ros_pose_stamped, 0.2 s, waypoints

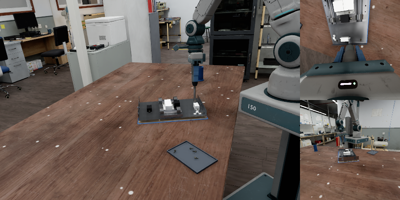R 175 -373 148, 10 11 -99, -50 -85 -15, 34. Base. Camera 864 394 497, -45 -80 -40, -85 52 -7
pose: {position: {x: 0.1747, y: -0.3732, z: 0.1485}, orientation: {x: -0.962, y: 0.262, z: -0.035, w: 0.067}}
gripper: {position: 0.0344}
base: {forward: 0.0000, left: 0.0000, turn_left: 0.000}

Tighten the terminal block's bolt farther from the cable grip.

pose: {position: {x: 0.1698, y: -0.3767, z: 0.1473}, orientation: {x: -0.960, y: 0.262, z: -0.046, w: 0.086}}
gripper: {position: 0.0002}
base: {forward: 0.0000, left: -0.0001, turn_left: 0.000}
